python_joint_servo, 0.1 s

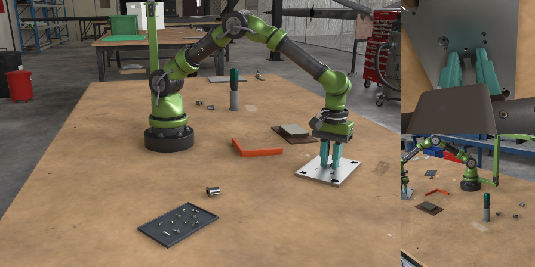R joints 40 50 6 75 -23 65 -93, 422 -313 784, 0 0 -100, 68 -74 0, 21. Camera -70 -1216 1199, 14 94 -32, 99 -15 -2
arm.servo_j([0.696, 0.870, 0.097, 1.309, -0.402, 1.130, -1.629])
arm.gripper.move(0.021)

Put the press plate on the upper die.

arm.servo_j([0.696, 0.872, 0.097, 1.309, -0.401, 1.127, -1.628])
arm.gripper.move(0.000)
